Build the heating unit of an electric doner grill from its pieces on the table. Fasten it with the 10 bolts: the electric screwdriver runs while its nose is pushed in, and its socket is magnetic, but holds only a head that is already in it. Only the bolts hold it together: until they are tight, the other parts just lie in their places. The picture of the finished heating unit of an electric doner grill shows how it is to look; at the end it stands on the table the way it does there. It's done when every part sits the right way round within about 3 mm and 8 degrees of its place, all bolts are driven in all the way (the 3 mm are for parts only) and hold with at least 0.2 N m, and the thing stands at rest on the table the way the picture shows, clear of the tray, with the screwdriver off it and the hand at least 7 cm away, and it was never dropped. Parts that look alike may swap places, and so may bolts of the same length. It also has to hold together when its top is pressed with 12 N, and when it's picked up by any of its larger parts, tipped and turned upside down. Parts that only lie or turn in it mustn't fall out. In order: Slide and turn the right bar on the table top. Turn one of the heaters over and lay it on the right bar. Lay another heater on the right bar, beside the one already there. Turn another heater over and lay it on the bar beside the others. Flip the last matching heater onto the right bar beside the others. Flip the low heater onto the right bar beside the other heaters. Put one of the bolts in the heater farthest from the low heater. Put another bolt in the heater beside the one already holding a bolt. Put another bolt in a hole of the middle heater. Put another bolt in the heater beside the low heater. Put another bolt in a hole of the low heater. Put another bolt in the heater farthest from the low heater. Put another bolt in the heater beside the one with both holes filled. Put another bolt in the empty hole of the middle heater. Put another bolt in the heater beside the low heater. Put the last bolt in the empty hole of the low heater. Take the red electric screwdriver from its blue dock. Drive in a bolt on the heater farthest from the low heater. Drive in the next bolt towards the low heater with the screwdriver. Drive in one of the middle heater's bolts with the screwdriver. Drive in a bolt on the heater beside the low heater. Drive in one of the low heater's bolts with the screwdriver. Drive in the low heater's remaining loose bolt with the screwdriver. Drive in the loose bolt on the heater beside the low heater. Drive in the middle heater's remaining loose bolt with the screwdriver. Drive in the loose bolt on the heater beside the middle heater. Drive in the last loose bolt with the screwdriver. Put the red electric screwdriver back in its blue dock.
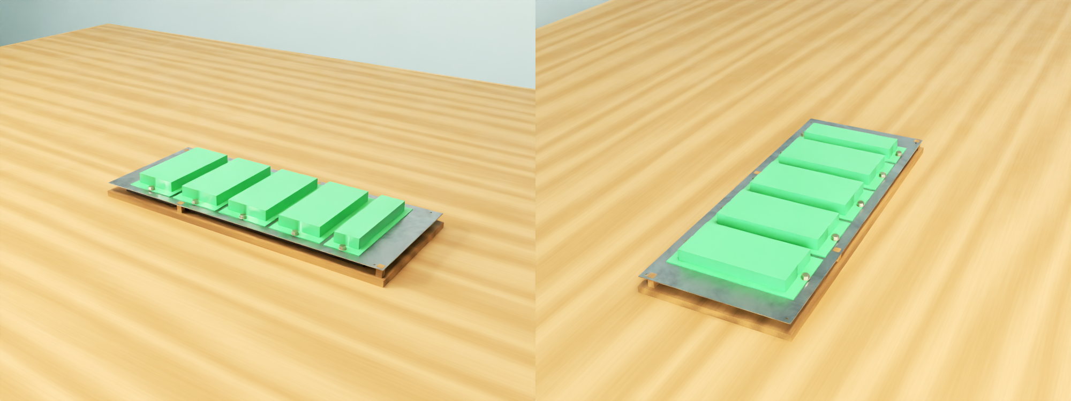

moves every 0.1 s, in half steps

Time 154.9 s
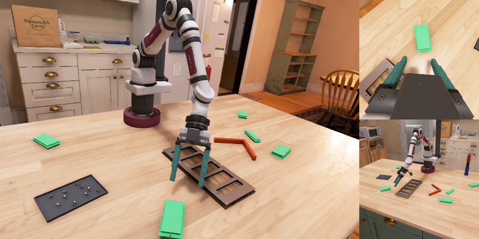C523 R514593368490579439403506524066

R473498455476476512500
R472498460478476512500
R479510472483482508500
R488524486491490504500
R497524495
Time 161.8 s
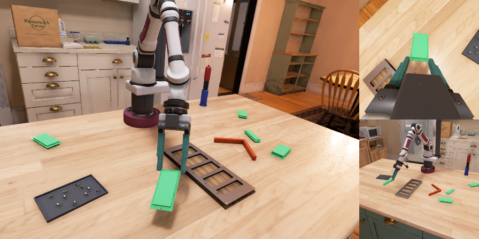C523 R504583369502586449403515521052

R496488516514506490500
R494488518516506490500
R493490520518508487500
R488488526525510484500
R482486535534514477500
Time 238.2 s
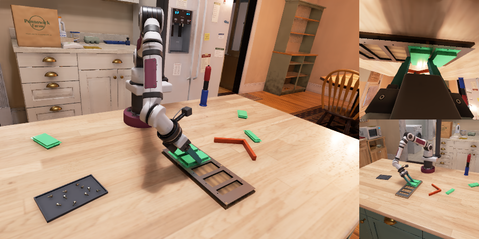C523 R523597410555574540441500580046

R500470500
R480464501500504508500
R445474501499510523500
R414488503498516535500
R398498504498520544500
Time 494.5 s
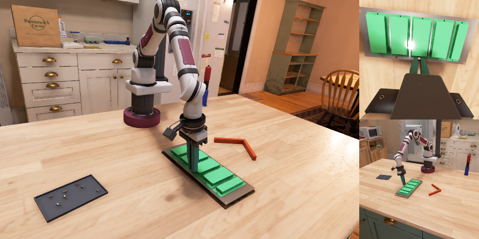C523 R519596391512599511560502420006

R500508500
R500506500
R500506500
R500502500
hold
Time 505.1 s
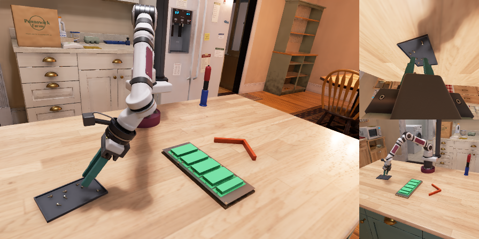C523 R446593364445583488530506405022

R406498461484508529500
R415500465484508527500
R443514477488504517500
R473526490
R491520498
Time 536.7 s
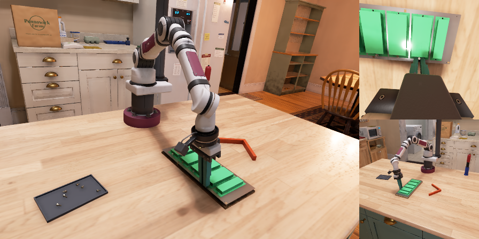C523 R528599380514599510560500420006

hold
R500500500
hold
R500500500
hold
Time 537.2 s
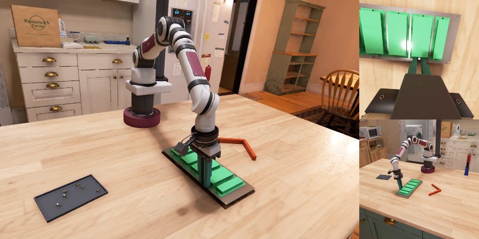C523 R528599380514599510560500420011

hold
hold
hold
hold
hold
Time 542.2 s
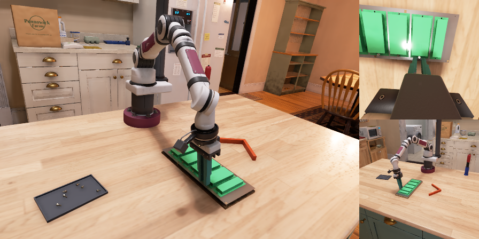C523 R527596380514599510558500419011

R452482487516566496511
R432496484522592497500
R423498482526602496500
R423498482528604495500
R424496484528604495500
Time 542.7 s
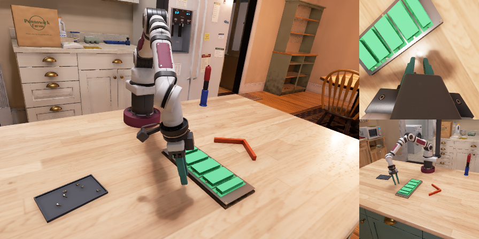C523 R511594376527596512486516402022

R425498481530604497500
R422498478532602496500
R421500478533602494500
R421500480535600491500
R421500482537600491500
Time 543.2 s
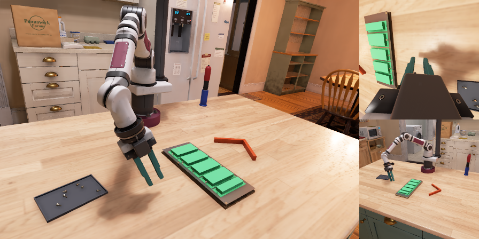C523 R492593371542591508419541459022

R420498483536598489500
R421498482538598489500
R424498484540598486500
R426498483539596484500
R424498486541596482500
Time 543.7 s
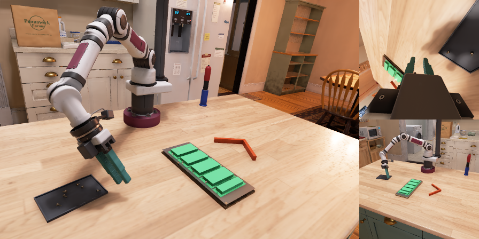C523 R472592366554584496428549549022

R424500484542594479500
R421500482542594477500
R421500480541592475500
R421500478542592471500
R423502480541588467500
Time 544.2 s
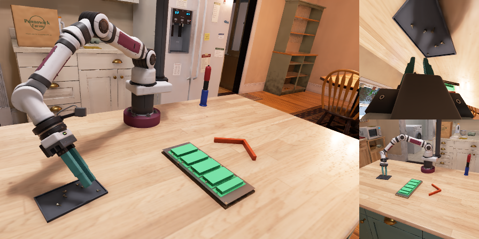C523 R452592361561576478502526596022

R427500481539584468500
R445510485531564474500
R467522492517538486500
R487524497507516494500
R496514499502506500500
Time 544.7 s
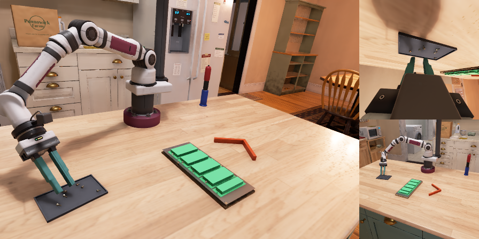C523 R440595357562571466549499587022

hold
hold
hold
hold
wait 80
R498502500500504500488
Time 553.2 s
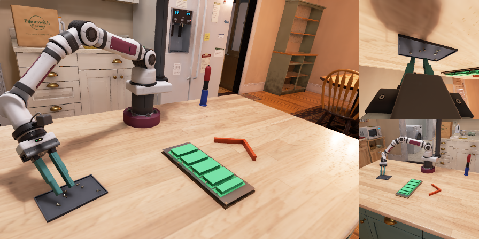C523 R440596357561571465550500587022

R495508503500510498500
R493510504498514499500
R495512503498516499500
R496510501500514500500
R498510499
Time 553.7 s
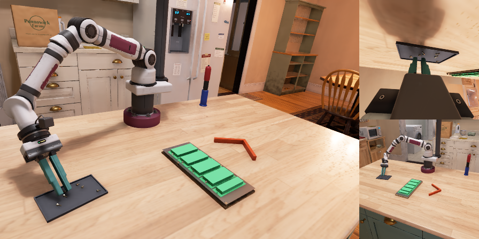C523 R438598358557570458559500580010

R500508500
R500508500
R500508500
R500506500
R502506500
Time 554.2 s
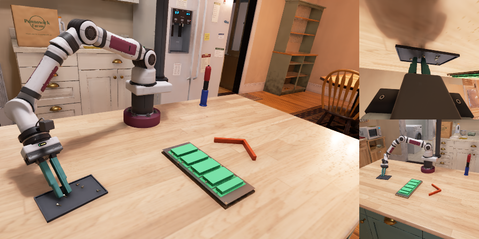C523 R438600358557570458559500580010

hold
R500504500500500500490
hold
hold
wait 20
R500498500
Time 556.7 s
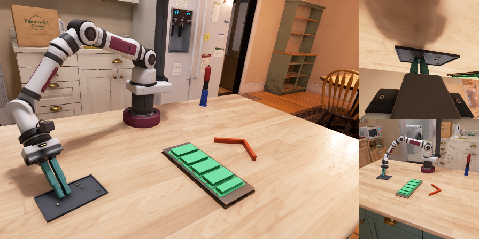C523 R438601358557570458559500580006

R500494500
R503490497500506500500
R511490495500520500500
R519494495500530500500
R522502497500534500500
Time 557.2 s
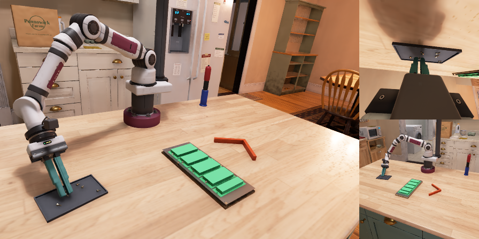C523 R441599357552570451569500573006

R516506498500530500500
R508508498500518500500
R502506500
R500504500
R500502500500500500515
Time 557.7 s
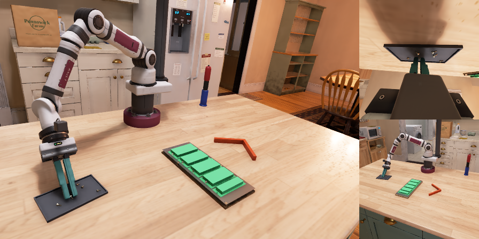C523 R443601356544570444578500562006

R500502500500500500505
hold
hold
R500500500498498499500
R500498500492492494500
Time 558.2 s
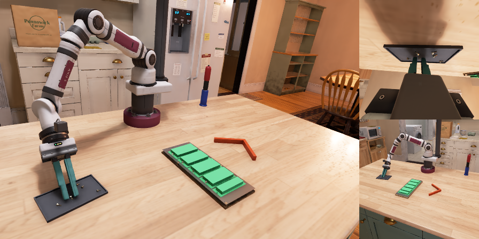C523 R443601356545570444578500563011

R500496500486486487500
R500496502484482483500
R499496502481480480500
R499498502481480480500
R498500500481480480500
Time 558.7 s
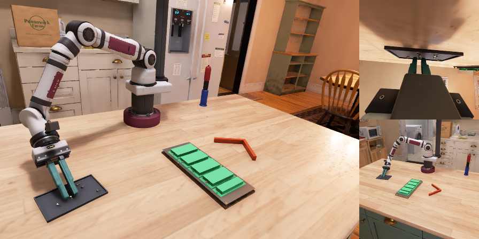C523 R442600357562554443567500574011

R500500500483482481500
R499500502488486484500
R500500502494492491500
R500500500
hold
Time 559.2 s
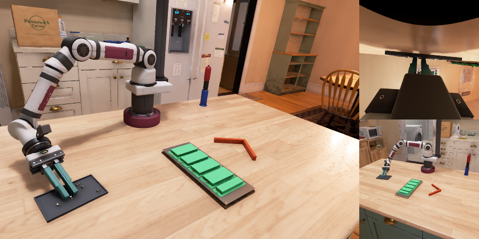C523 R443600357573542446559500581011

hold
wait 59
R500502498
R501504498
R502506500500500500489
hold
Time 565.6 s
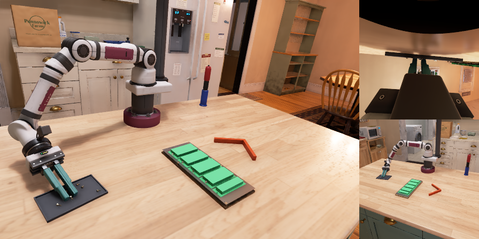C523 R443600357573542446559500580011

hold
hold
hold
hold
hold
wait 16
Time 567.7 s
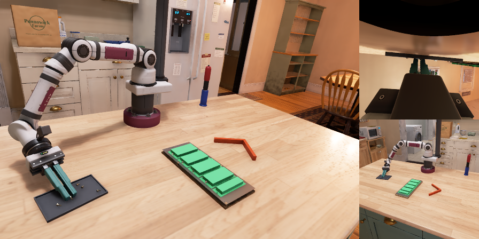C523 R443600357573541446560500580006

R502490500499498502500
R506470499495492505500
R523462501485476516500
R548476505470452530500
R565488507458436539500
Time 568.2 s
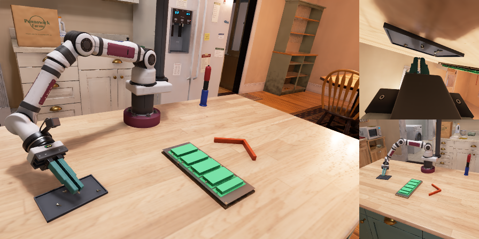C523 R449595357578546457538521590006

R570496508454430538500
R570496508451428537500
R572494509449426535500
R575492511448424533500
R577492510449424529500
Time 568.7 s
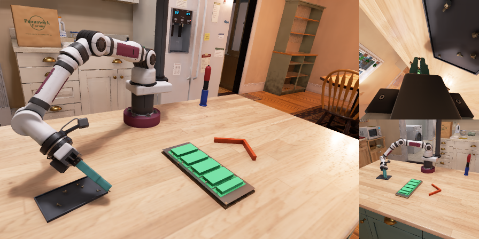C523 R469593360579559486468561572006

R577494512450422525500
R576496514450422523500
R574496515449420521500
R573494513451420518500
R573494513450418516500
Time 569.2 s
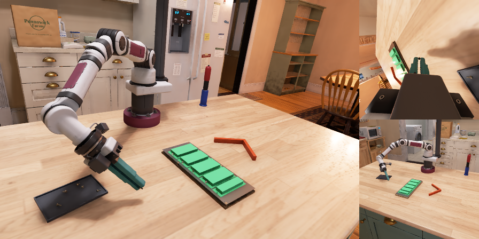C523 R488592364568573510427568502006

R575494512452416516500
R575494511452414514500
R577494510453414511500
R577494510455414509500
R577494512457412509500
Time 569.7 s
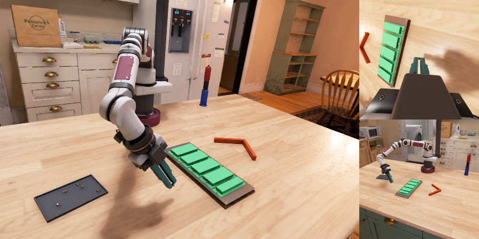C523 R507591367546586521451545425006

R575496512459412508500
R575496512461412508500
R573496511463410507500
R572496509463408507500
R572496507465410507500
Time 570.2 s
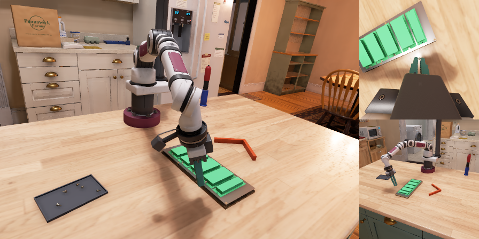C523 R525590370523596518523513404006

R569496506467414508500
R554504503477434506500
R533518502486462503500
R515520501494484501500
hold
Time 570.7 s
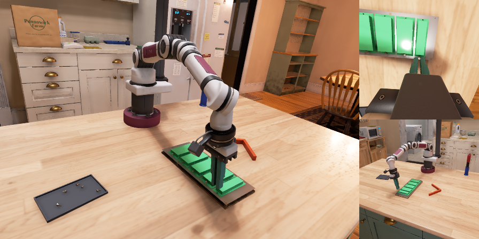C523 R535593371512599511560501420006

R500502498
hold
hold
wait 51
R500502500
R502506500
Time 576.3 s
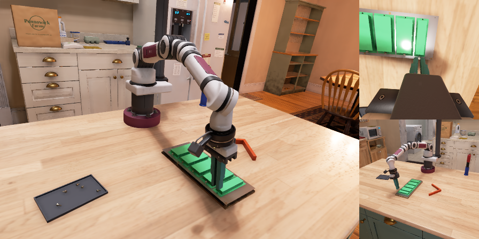C523 R534593370513599511560501420006

R504512501
R502516501
R500516500
R500512500
R500510500
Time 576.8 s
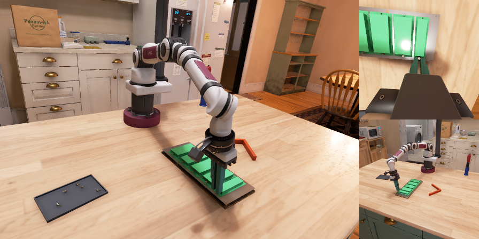C523 R535596371513599511560501420006

R500508500
R500506500
hold
hold
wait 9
R500502498498500500500
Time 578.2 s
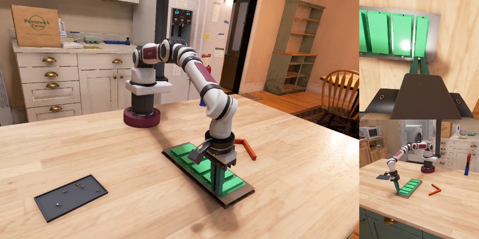C523 R535598371513599511560501420006

R500504498
R500504500
R500504500
R500504500
R500504500
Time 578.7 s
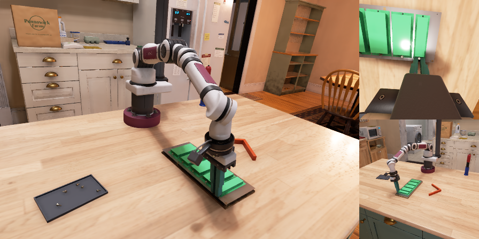C523 R535599370512599510560501420006

R500504500500500498500
R502504500
hold
R500502500
R500502500500500500514
R500502500500500500505
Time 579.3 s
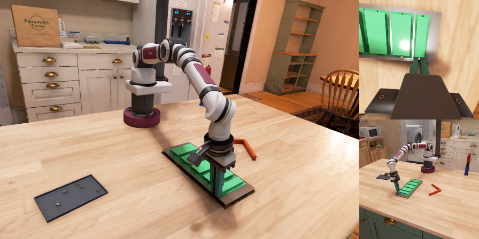C523 R535599370513599510560500420006

hold
hold
hold
hold
hold
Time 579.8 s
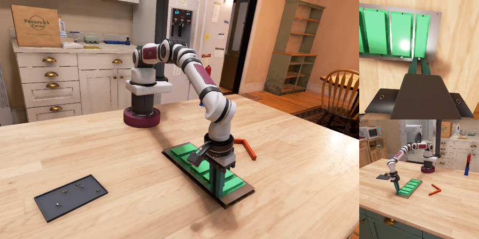C523 R535599370513599510560500420011

hold
hold
hold
hold
hold
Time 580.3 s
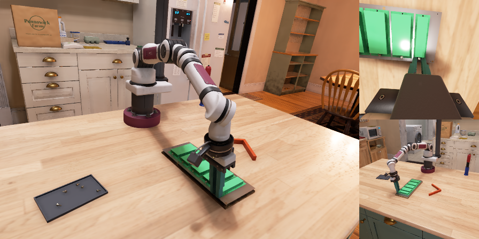C523 R535599370513599510560500420011

hold
hold
hold
hold
hold
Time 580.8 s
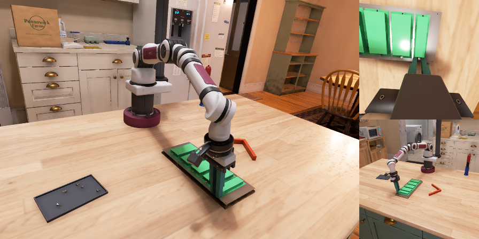C523 R535599370513599510560500420011

hold
hold
hold
hold
hold
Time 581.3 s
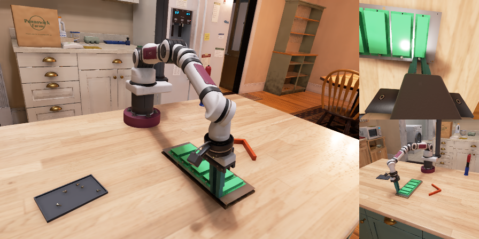C523 R535599370513599510560500420011

hold
hold
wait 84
R500496500
R496480501
R485466499501502504500
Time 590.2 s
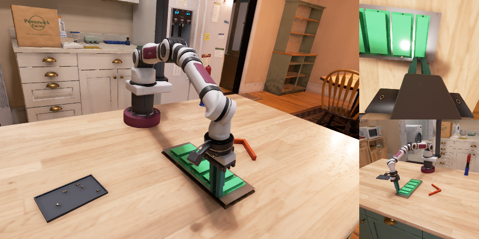C523 R535598371513599510560500420011

R452474497499512515500
R419490495500520525511
R398496494499524529500
R393494493499524531500
R389494492500524533500
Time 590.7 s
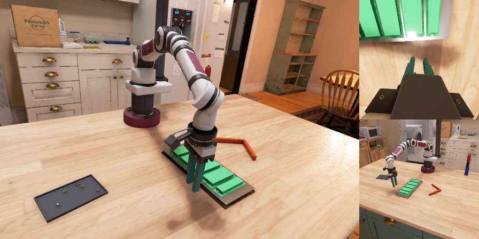C523 R515594369496600509545509411022

R389496492498524533500
R387498493496524534500
R389498492496524534500
R390498490494524534500
R390500490494524534500
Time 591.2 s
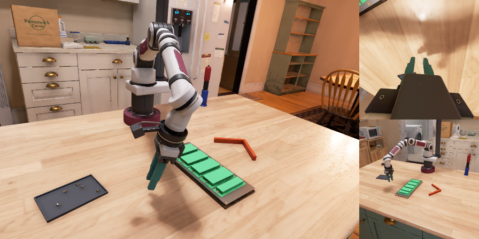C523 R487593367471595509522516404022

R388500490494522534500
R387500491492520533500
R389498492490520533500
R389494492490520533500
R389494492490520533500
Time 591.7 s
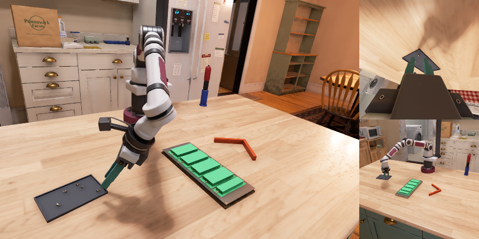C523 R459592365447584510499511401022

R391498492489518531500
R395500491489516531500
R407504492490512527500
R441516494492508518500
R473528498
